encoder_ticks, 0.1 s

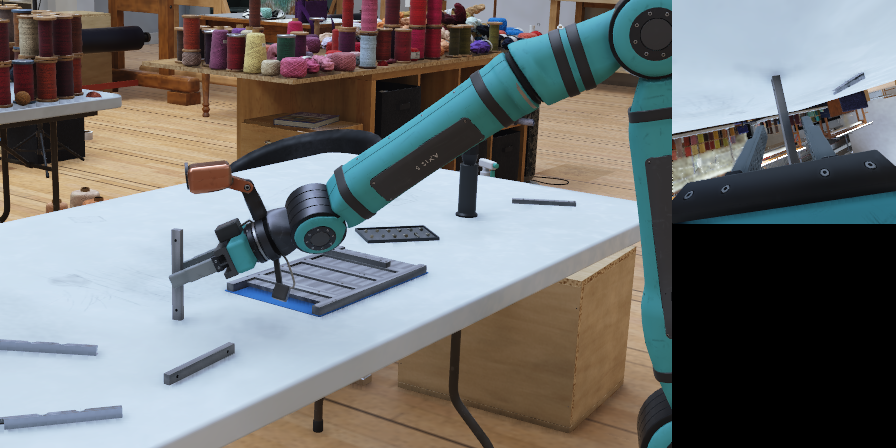R joints -21 5 122 144 14 -148, 764 309 73, 78 47 -42, -51 86 1, 49. Base. Camera -322 1526 572, 54 -81 -25, -83 -56 2
1806,2109,3438,3684,2211,361,49,0,0,2048

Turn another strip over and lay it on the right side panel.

1826,2110,3415,3318,2222,681,54,0,0,2048
